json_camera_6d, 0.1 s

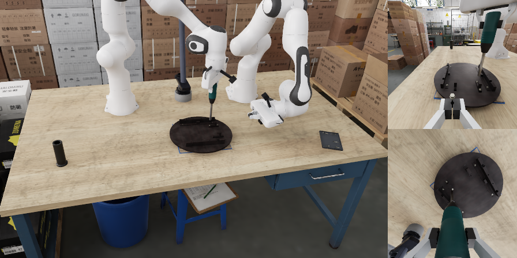R 91 -195 1592, -4 83 55, -45 48 -75, 36. L 273 -64 1606, -97 19 -18, -25 -55 80, 2. Camera 961, 4 -83 -56
{"right": {"position": [0.091, -0.195, 1.592], "rotation": [0.892, 0.281, -0.354, -0.450, 0.481, -0.753], "gripper": 0.036}, "left": {"position": [0.273, -0.064, 1.606], "rotation": [-0.051, -0.815, -0.577, -0.255, -0.548, 0.797], "gripper": 0.002}}

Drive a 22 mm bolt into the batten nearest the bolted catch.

{"right": {"position": [0.127, -0.220, 1.565], "rotation": [0.900, 0.263, -0.348, -0.435, 0.474, -0.766], "gripper": 0.027}, "left": {"position": [0.273, -0.064, 1.606], "rotation": [-0.051, -0.815, -0.577, -0.255, -0.548, 0.797], "gripper": 0.000}}
